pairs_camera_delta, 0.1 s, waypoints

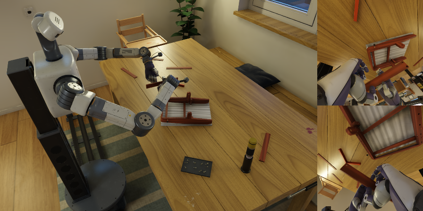R 26 -151 1516, -31 -55 77, 4 80 59, 12, tips 17 29 106, 18 65 107, 7 45 63, -10 43 56, -22 41 51. L -4 -164 1531, 38 58 -72, -1 -78 -63, 28, tips 16 -17 107, 16 -77 107, 6 -43 74, -10 -40 66, -21 -39 59. Base. Camera 1037, -7 -77 -63

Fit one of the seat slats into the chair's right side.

R: position x=+21 y=+16 z=-6 rotation rx=-8.6 ry=+1.4 rz=-12.8 grip=-12 thumb thumb_x=+0 thumb_y=+8 thumb_z=-2 index index_x=+1 index_y=-7 index_z=-3 middle middle_x=+0 middle_y=-1 middle_z=+1 ring ring_x=+0 ring_y=+0 ring_z=+0 little little_x=+0 little_y=+0 little_z=+0 | L: position x=+1 y=+9 z=+5 rotation rx=+9.4 ry=+11.6 rz=+0.5 grip=+1 thumb thumb_x=+0 thumb_y=+0 thumb_z=-1 index index_x=+0 index_y=+0 index_z=+0 middle middle_x=+0 middle_y=+0 middle_z=+0 ring ring_x=+0 ring_y=-1 ring_z=-1 little little_x=+0 little_y=+0 little_z=-1
